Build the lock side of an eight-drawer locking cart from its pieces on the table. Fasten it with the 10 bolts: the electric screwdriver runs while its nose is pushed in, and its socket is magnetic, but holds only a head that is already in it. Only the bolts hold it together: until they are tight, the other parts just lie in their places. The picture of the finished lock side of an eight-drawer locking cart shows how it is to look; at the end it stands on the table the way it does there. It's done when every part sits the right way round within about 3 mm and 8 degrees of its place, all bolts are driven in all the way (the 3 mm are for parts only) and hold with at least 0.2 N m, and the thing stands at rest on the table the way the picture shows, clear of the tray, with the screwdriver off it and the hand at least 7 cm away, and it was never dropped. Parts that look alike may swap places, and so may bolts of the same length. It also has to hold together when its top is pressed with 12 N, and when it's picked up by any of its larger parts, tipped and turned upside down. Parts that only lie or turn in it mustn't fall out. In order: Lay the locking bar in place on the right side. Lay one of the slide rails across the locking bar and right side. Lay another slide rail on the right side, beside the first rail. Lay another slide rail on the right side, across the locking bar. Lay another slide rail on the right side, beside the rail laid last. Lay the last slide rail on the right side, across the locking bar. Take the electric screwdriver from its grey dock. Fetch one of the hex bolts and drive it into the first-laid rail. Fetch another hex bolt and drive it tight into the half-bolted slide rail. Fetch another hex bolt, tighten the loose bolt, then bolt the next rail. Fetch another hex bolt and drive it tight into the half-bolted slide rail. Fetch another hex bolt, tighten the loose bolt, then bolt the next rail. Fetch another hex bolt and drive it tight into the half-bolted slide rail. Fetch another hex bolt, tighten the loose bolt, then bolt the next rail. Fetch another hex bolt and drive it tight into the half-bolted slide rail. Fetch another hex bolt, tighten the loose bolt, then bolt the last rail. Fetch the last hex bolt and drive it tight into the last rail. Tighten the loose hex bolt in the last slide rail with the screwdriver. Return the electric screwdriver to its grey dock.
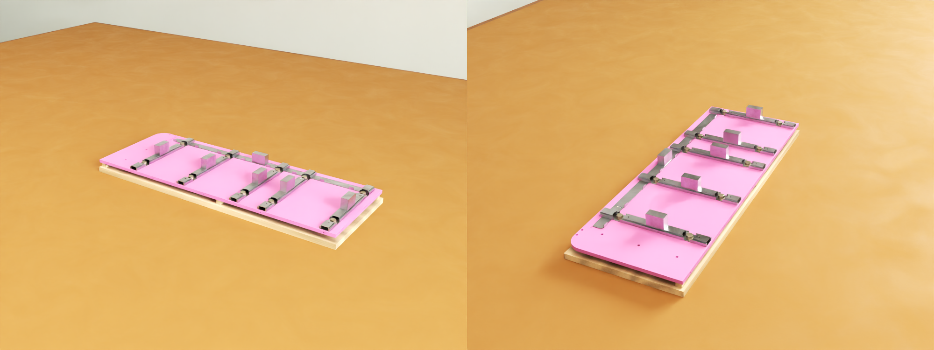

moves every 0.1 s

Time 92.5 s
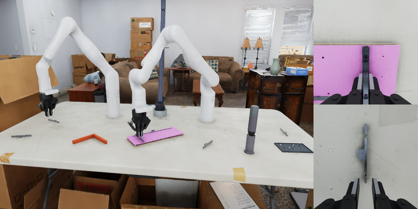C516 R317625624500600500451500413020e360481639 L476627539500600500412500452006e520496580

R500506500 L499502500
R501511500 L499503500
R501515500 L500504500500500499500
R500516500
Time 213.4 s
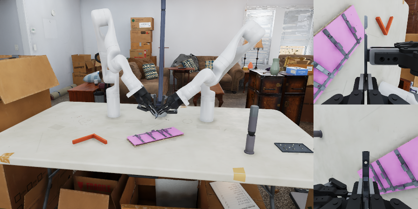C516 R497596546560579491421561511007e422473597 L503599554422561511439421508003e620494555

hold
R500500500
hold
L502498500
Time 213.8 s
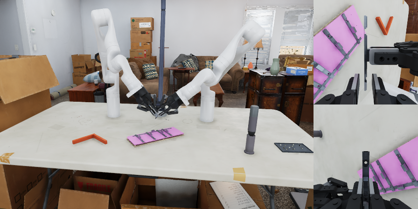C516 R497596546560579491421561511007e422473596 L503599554422561511439421508020e620494555

L506495499
R498497501 L514491497
R496494501500500501500 L524487496
R499494504498498504500 L534486495
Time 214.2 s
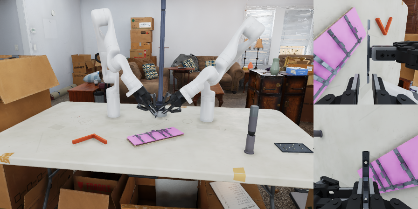C516 R496595546560580491421561511007e422473598 L508595553422561511439421508020e621488562

R507499509497494507500 L542488494500501500504
R517506514496490512500 L549492493
R523512516495489515500 L553496493
R528516518495487517500 L552498494
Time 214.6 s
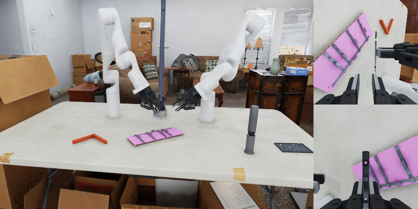C516 R502597551549587494413549498007e432471601 L528592551422561511439421509020e628482576

R530519519495486517500 L548499494
R532521520495485518500 L546499493
R534524522496484519500 L548501493
R535524522497483519500 L548501493
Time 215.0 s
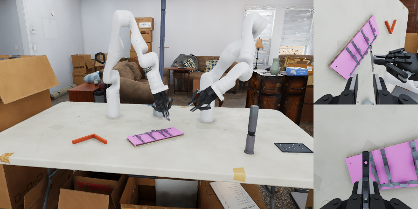C516 R513604558531595497407529479007e455475604 L545591548422561511439421509024e635481584

R534525522498483519500 L543501494
R531525520499485516500 L534501495
R524527517500488513500 L524502496
R516527511501491509500 L514501497
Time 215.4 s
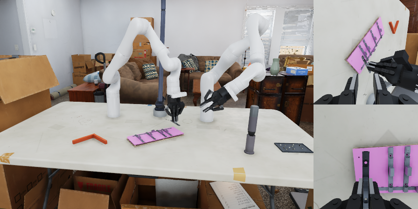C516 R527616568505600500410504456007e477486606 L563591546422561511439421509024e640483587

R510524507501495505500
R505520503500498502500
R501516501500499501500
R500511501
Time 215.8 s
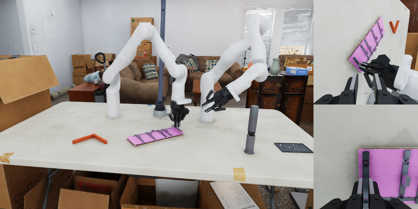C516 R530625569500600500412500452007e484492604 L564591545422561511439421509024e640483587

L500500500
hold
hold
hold
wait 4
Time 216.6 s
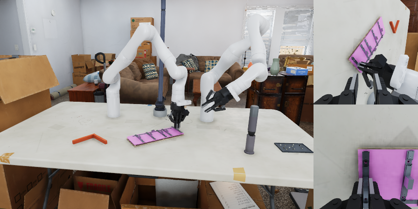C516 R530626570500600501412500452007e485493604 L564591545422561511439421509024e640483587

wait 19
R500501499
R500502499499500500500
R500503499
hold
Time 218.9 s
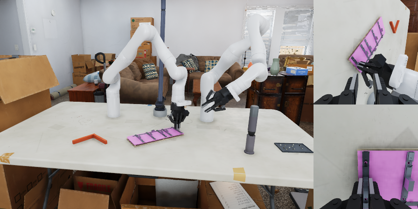C516 R530627569500600500412500452007e485493604 L564591545422561511439421509024e640483587

R500501500
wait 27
R500500501
R499500502
hold
R500500500
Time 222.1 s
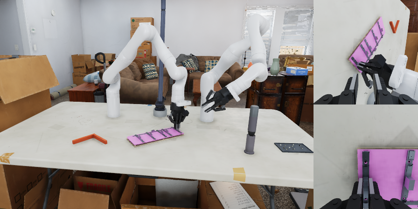C516 R530627570500600500412500452007e485493604 L564591545422561511439421509024e640483587

hold
hold
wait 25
R500500500500500500514
R500500500500500500510
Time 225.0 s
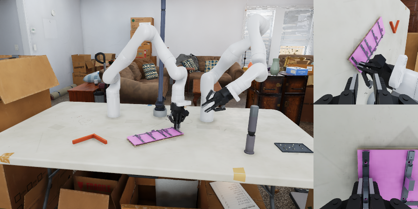C516 R530627570500600500412500452008e485493604 L564591545422561511439421509024e640483587

hold
hold
hold
hold
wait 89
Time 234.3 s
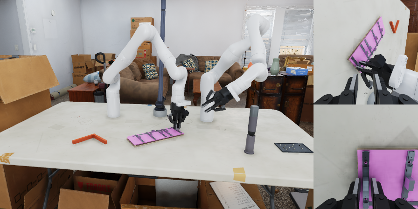C516 R530627570500600500412500452017e485493604 L564591545422561511439421509024e640483587

R500496500 L502497502
R500490501 L504493504498500500538
R493480499 L509484507496500501500
R483473498500501500500 L514476511494500501500
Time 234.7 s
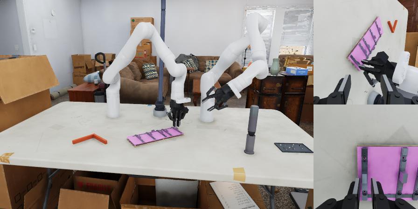C516 R528622570500600500412499452017e483490606 L567587548421561509440421512058e639481591

R468470496500503500500 L522467513491500501500e491481545
R457472497500504500500 L527461514489501502500
R449478497500504500500 L533460513486501502500
R448481498501504500500 L536462510483502502500
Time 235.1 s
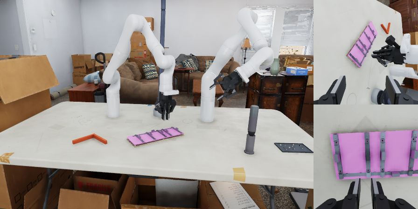C516 R513612568500600499410500456017e469480609 L577573552421561500441423524062e633472612

R448484499501504500500 L539470505479502502500e499496540
R449486498500504500500 L541479499477502502500
R449487499500504500500 L542492491475502502500e529516528
R447487498500504501500 L542504482474501502500
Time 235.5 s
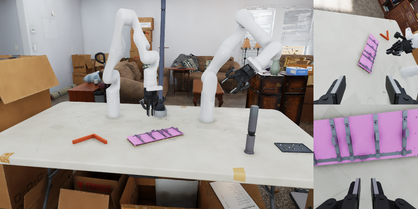C516 R491606568500600499408500461017e455471613 L593563552420557483443434549062e635472627

R445487498501504501500 L540516475474501502500
R444488497501504500500 L537524470474500500500
R444489498500505500500 L533530467475500499500
R444490499500505500500 L531533466477499498500
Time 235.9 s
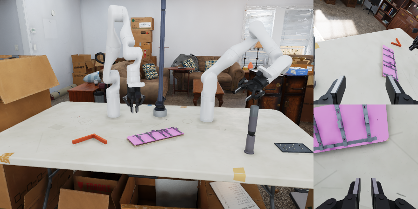C516 R465600568500600500405500468017e442466618 L611574538419544462444459573062e658489631

R444490498500504501500 L528535467478499498500
R443490497500504501500 L527535468479498498500
R444491497501504500500 L525533470480498498500
R443491497501505500500 L521531471481498497500
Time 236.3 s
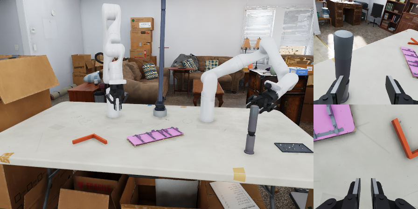C516 R441596567500600500404500474017e432463623 L621588526420533450443484580062e677514631

R444491496500505500500 L515528473484498497500
R445491497500504501500 L509524475487498498500
R449492498500504501500 L502517480491498498500
R455493497500504500500 L496510487496499499500
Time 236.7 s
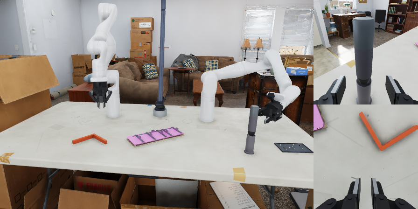C516 R422593566500600500402500479017e425462625 L624596517422526443441499581062e686534629

R465495498500503500500 L494503493
R477497499e500501497
R489498499500501501500
hold
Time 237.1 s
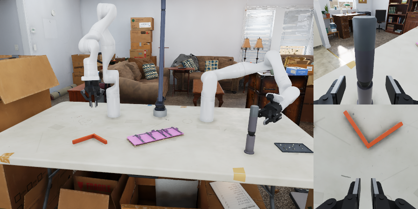C516 R411591565500600500402500482017e424462625 L623597515422526443441499581062e686535627

R500500500
hold
L500500500
R500500500
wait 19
L498500499
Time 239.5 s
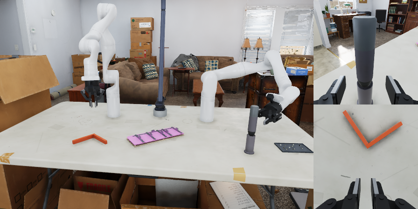C516 R411591565500600500402500482017e424462625 L623597515422526443441499581062e686535627

L496501496
L491503492
L486504489
L482505487
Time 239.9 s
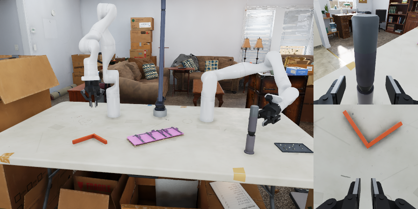C516 R411591565500600500402500482017e424462625 L620598513422526443441499581062e687536624

L480506485
L483506487
L488504490
L495502494
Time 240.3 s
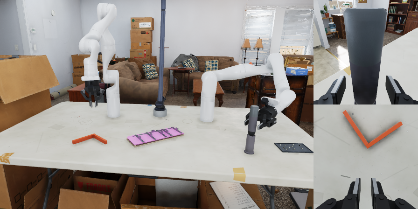C516 R411591565500600500402500482017e424462625 L613600507422526443441499581062e687539619

hold
L499500500
hold
L500500500500499500460
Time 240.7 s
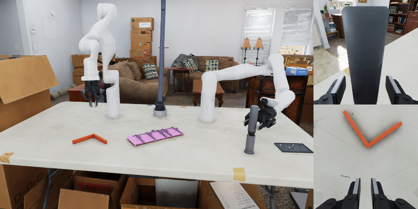C516 R411591565500600500402500482017e424462625 L612601506422526443441499581062e687539618

L500500500500500500460
L500500500500500500460
L500500500500500500460
L500500500500500500461
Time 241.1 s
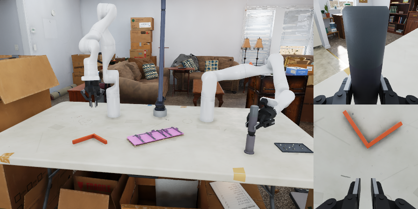C516 R411591565500600500402500482017e424462625 L612601506422526443441499580036e688539618

hold
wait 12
L500499500
R502499499 L500494500
R505497499500499500500 L499487501
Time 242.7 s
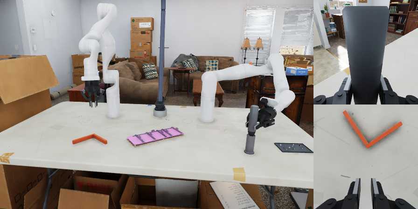C516 R411591565500600500402500482017e424462625 L612601506422526443441499581036e687539618

R510493498500498500500 L499472501
R514490497500498500540 L500461500
R519487496500497500540 L501451500
R523484496500496500540 L499447501
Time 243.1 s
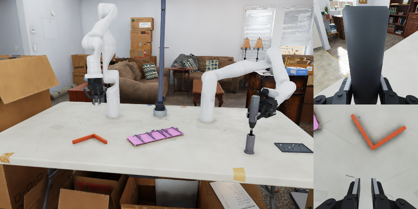C516 R416587564500600500402500479027e425462627 L611586507422526443441499581036e684527621

R526481494500495500536 L490449503500502498500
R528480494501495500500 L478457506500505497500
R530480493501495500500 L463472510501508496500
R531480493500495500500 L453487514502510495500
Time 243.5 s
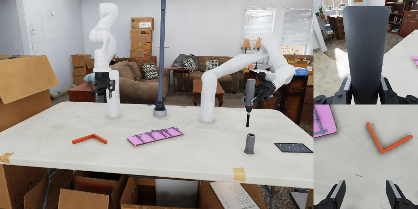C516 R426580562500600500404500473063e426461630 L606570508421529447444501583036e676511621

R531480492500495500500 L447495515502512495500
R530480492500495500500 L448499514502512495500
R531480492501495500500 L448500514502513496500e484482472
R531480492501495500500 L448501515502513496500
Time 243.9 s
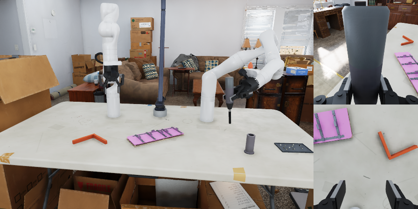C516 R439571559499600500406499466063e428462630 L584568515415537462459501591036e669502612

R531480493500495499500 L449502515502513497500
R531480494500495499500 L448503516501514498500
R531481493500495500500 L448503517501514498500
R532482492501495500500 L448504517501513499500
